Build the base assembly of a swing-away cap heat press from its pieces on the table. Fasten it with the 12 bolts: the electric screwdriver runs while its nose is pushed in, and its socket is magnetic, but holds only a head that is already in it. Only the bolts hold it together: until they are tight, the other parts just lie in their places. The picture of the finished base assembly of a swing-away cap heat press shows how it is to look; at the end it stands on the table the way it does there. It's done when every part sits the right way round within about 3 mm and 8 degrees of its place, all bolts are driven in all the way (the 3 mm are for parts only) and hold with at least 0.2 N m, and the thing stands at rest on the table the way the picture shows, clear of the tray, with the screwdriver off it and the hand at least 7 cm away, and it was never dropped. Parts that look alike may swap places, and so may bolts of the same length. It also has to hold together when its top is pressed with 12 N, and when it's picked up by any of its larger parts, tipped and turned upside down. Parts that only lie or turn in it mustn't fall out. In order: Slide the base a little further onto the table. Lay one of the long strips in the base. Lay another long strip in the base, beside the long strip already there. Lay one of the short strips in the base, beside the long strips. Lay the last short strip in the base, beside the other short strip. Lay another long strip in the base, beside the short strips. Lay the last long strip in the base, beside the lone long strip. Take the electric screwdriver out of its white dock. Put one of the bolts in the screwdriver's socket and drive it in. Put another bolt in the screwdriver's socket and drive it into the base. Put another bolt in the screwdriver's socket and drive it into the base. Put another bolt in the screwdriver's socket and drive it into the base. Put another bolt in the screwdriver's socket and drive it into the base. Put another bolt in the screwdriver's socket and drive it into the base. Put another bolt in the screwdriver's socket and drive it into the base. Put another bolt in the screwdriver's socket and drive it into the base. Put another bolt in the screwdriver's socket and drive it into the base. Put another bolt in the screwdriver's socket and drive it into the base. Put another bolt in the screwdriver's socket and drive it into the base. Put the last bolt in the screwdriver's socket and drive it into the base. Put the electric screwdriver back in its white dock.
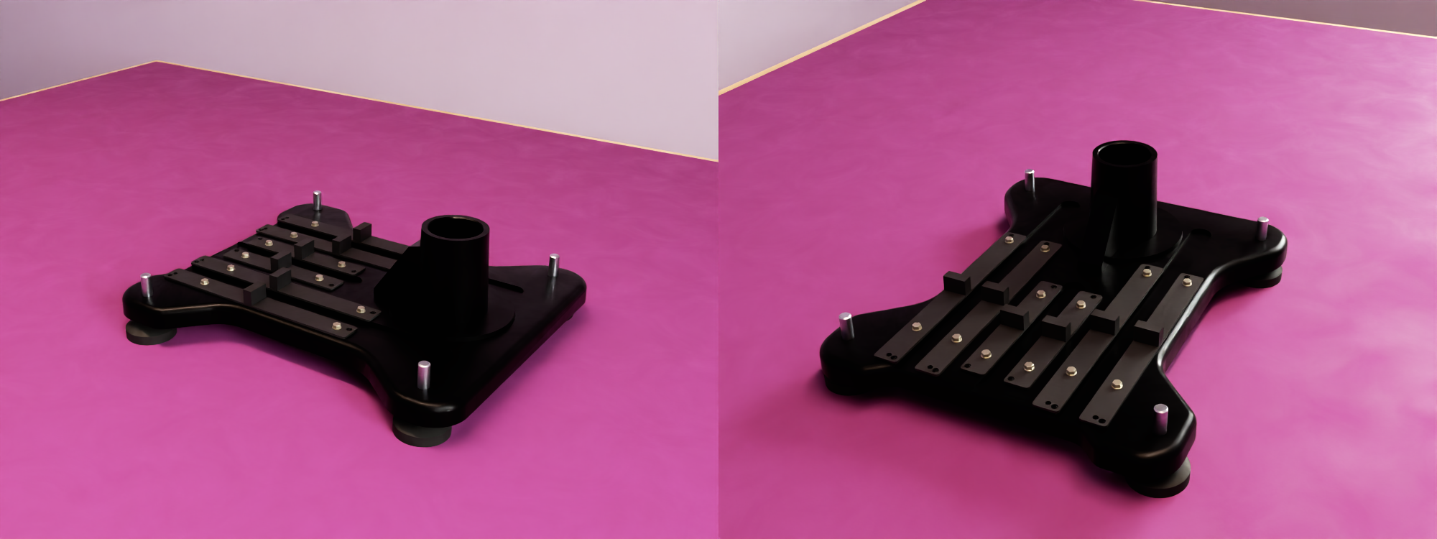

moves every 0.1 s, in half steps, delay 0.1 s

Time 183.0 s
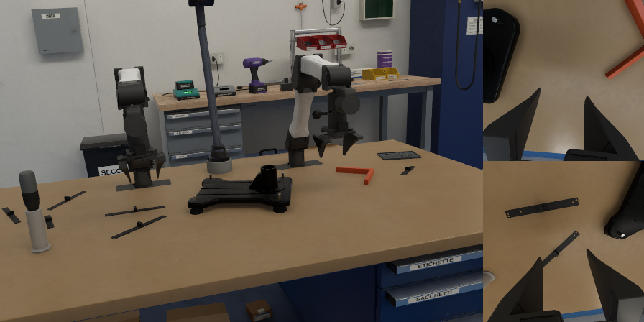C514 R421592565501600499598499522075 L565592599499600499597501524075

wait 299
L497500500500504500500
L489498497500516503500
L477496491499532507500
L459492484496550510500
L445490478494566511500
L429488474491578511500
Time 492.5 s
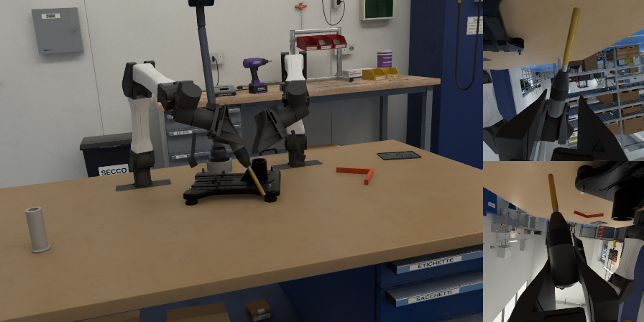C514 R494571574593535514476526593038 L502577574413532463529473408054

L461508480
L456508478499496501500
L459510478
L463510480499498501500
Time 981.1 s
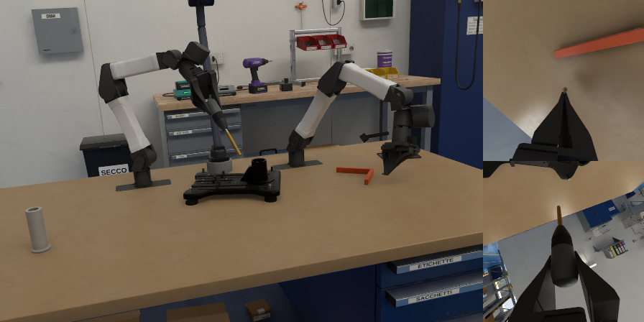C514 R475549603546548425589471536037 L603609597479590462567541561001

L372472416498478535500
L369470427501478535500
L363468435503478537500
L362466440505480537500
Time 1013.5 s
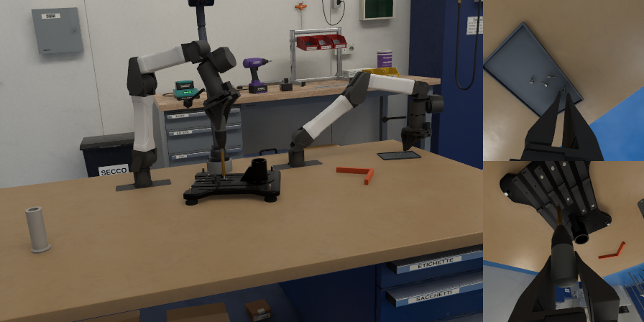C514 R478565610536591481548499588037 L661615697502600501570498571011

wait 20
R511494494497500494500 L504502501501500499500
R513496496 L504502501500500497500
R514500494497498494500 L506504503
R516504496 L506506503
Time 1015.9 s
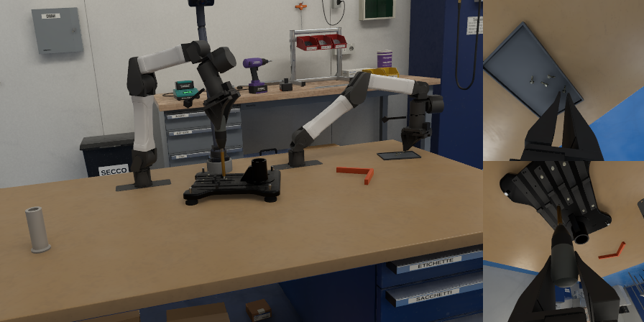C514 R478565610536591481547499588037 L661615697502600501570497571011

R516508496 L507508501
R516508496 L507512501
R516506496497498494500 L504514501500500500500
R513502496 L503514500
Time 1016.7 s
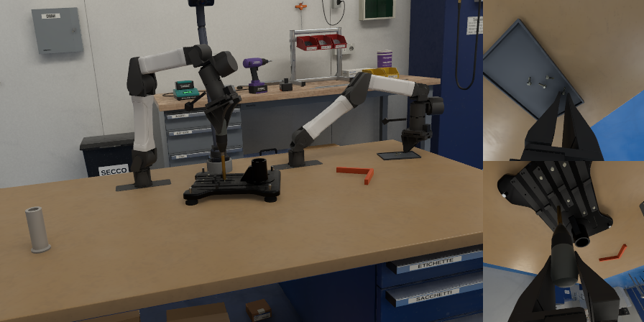C514 R478568611535592482547499588037 L662617697502600501570498571011

R513496496
hold
R514496494
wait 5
R516496493496500493500
hold
hold
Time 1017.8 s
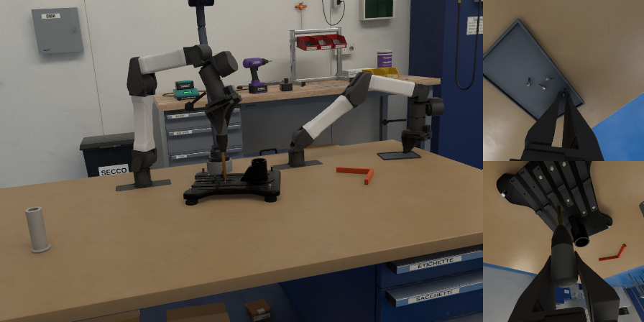C514 R479568611536592482547499588037 L662617697502600501570498571011

R514494492
R514494492
R514494492497500494500
hold
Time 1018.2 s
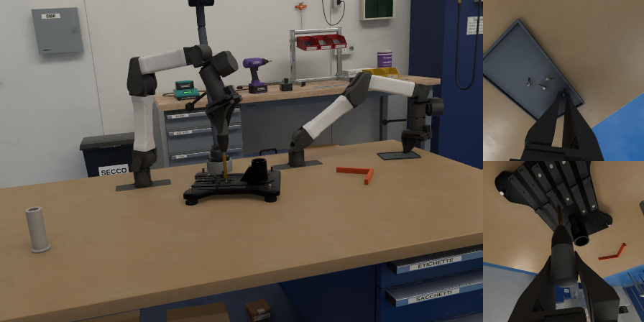C514 R479568610536591482547499588037 L662617697502600501570498571011

hold
R513494493
hold
R514494494
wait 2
R513494493496500493500
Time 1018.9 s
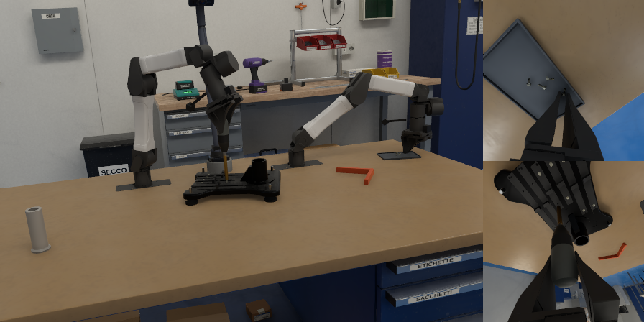C514 R480568610536591482547499588037 L662617697502600501570498571011

hold
hold
R511494494
hold
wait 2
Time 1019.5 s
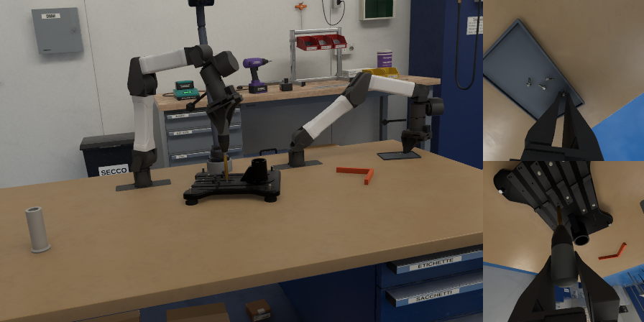C514 R480568610537591481547499588037 L662617697502600501570498571011

hold
hold
R513494493497500494500
hold
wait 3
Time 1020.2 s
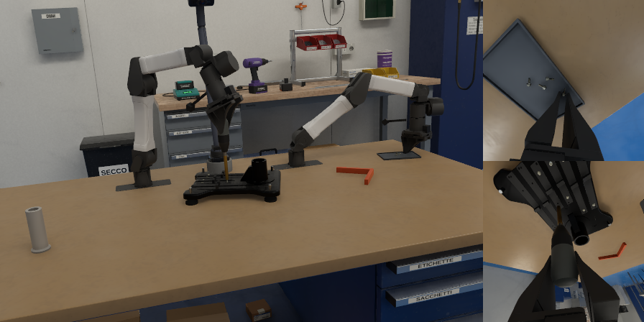C514 R480568610537591481547499588037 L662617697502600501570498571011

hold
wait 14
R510494496 L503502500500500500489
R507492496499500496500
R503490497
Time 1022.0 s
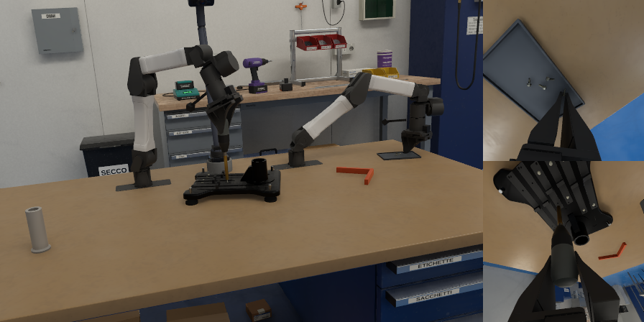C514 R480568610537591481547499588037 L662617697502600501570498571006

R500488497499500499500
R497488500
R494490500500500500500
R492494500
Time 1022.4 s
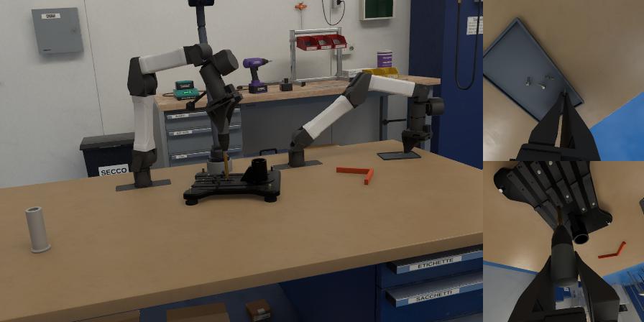C514 R480567610537591481547499588037 L662617697502600501570497571006

R494496500
R497498500500500500500
R503500497499500499500
R507500496499500496500
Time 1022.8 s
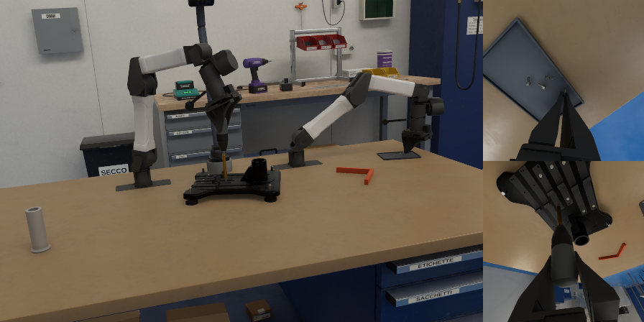C514 R479567610536592482547499588037 L662617697502600501570497571006

R509502494
hold
R511496494
R514494494
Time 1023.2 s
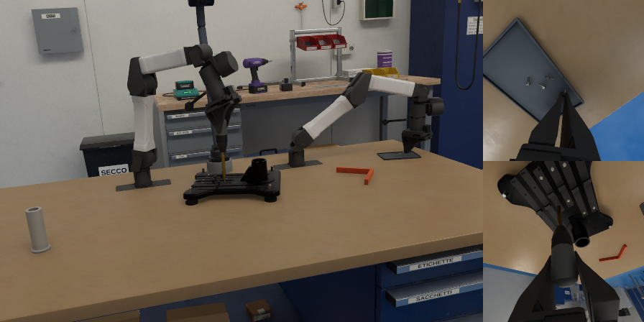C514 R478568610535592482548499588037 L662617697502600501570497571006

hold
hold
R514496494
hold
hold
R514496494
R516498496
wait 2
R514498494497500494500
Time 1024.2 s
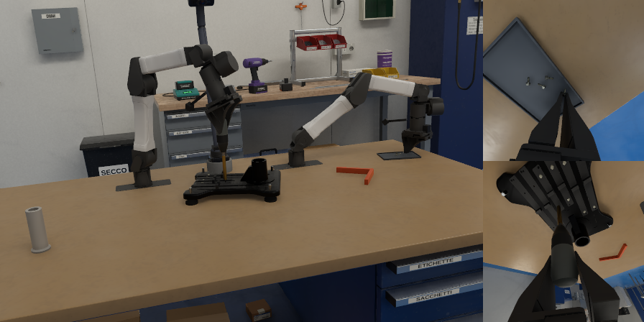C514 R479568610535592482547499588037 L662617697503600501570497571006

hold
R514496494497500494500
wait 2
R513496493
R513496493496500493500
R514496494
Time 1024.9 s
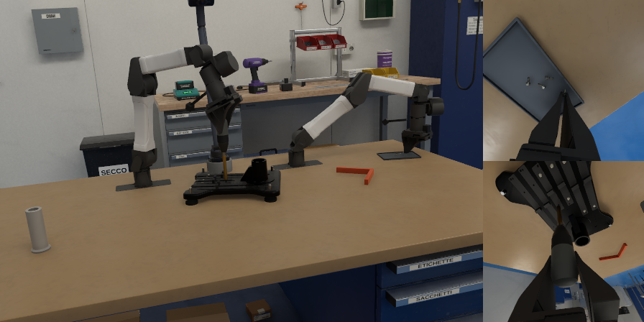C514 R479568610536592482547499588037 L662617697503600501570497571006

R516496493
hold
hold
hold
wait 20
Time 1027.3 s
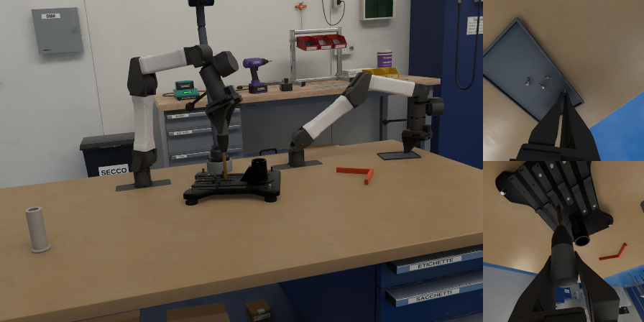C514 R479568610536592482547499588037 L662617697503600501570497571006

hold
hold
hold
hold
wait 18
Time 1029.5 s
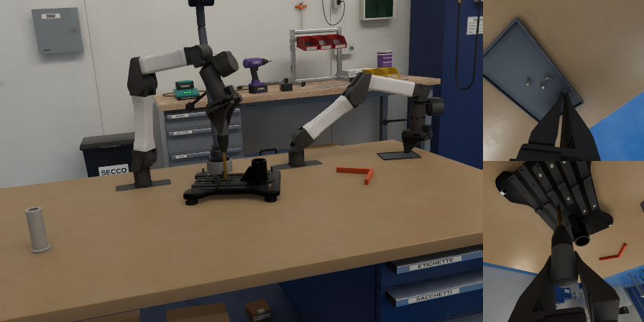C514 R479568610536592482547499588037 L662617697503600501570497571006

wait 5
R511494494497500494500 L501496501500504500500
R504492496499500496500 L504486504501512499500
R501490499 L508480503503530497500
R500488500499500499500 L514480500504554496500
R500486503 L514482497504576496500
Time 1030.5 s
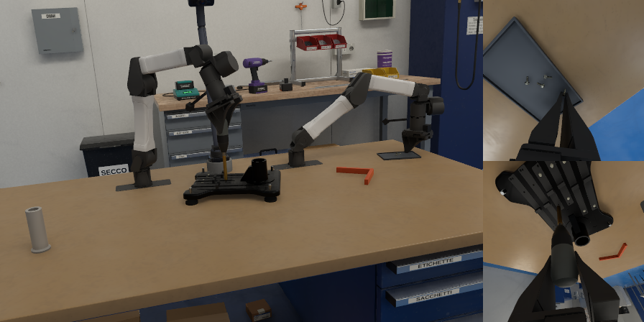C514 R479568610536592481547499588037 L663616697503600501574497567006

R499486504 L514488492504592496500
R497492503 L511494486504598496500
R499498501500500500500 L507496484504596496500
R501500499499500499500 L504500484504580496500
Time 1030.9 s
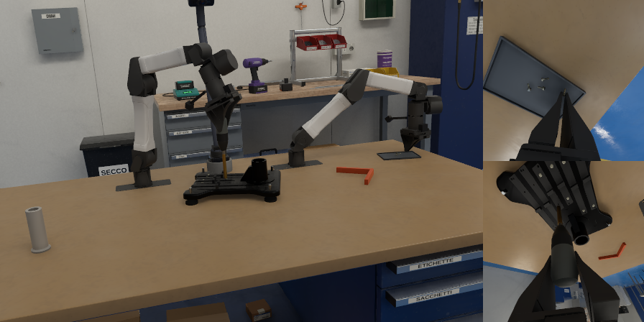C514 R479567611536592482547499588037 L662615695503600501593497536006

R507500496499500496500 L502506487504560496500
R510502496 L499512493503536497500
R511500494 L497514500501516499500
L499510504500504500500
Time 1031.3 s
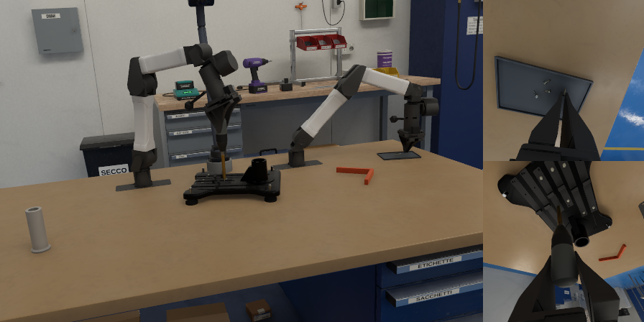C514 R478567611535592482547499588037 L660617693502600501600498509006

L501504504
R513496496
R513496496 L503502500
R514496494
R514496494
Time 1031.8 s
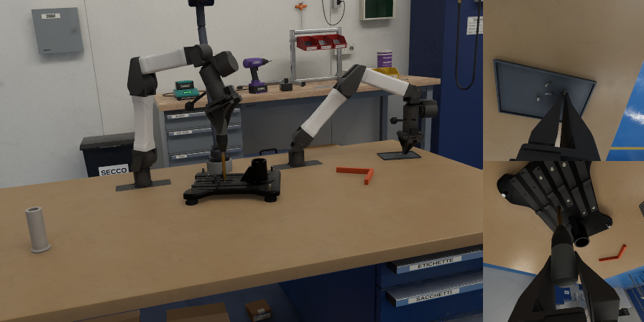C514 R479568611535592482547499588037 L659617694502600501600498508006

hold
R514498494
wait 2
R514498494496500493500
hold
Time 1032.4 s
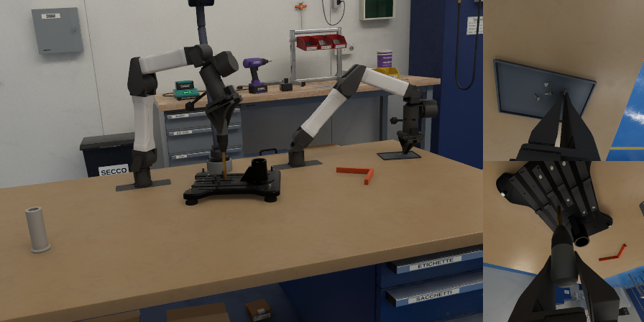C514 R479568610535592482547499588037 L659617694502600501600498508006

hold
R513494493
R513492493
hold
R516490493
hold
R516492493
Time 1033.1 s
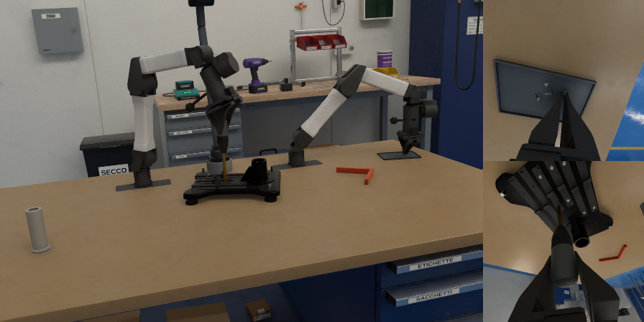C514 R479568610535592482547500588037 L659617694502600501600498508006

R517494492497500491500
hold
hold
hold
R518494493
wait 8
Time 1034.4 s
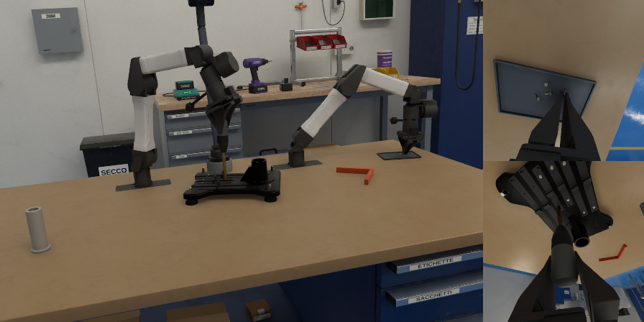C514 R479568610535592482547499588037 L659617694502600501600498508006

hold
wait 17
L503500500501500499515
R514496494496500493500 L503500500501500499506
R513498496497500494500
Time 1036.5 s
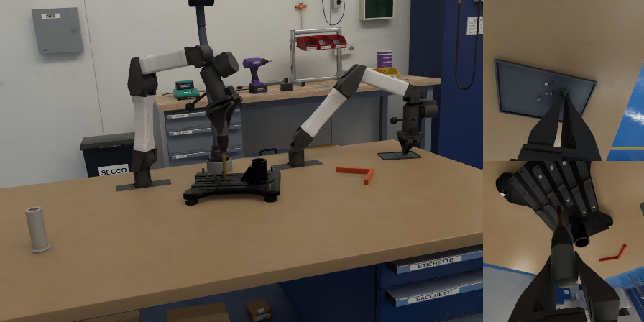C514 R479568610535592482547499588037 L658617693500600501600500508016

R509504497499500496500
R504510499
R500516500500500497500
R497518500500502500500
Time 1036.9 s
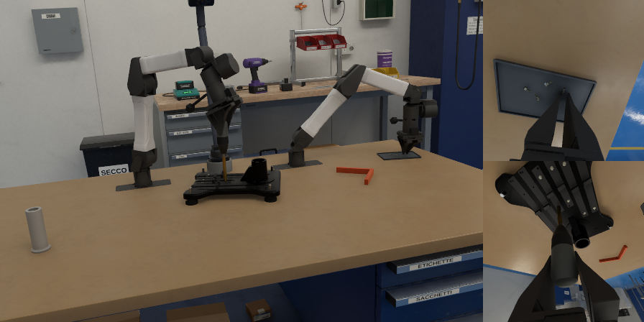C514 R479570611535592482547499588037 L659617693502600501600498508012

R496520501
R494518503503500503500
hold
hold
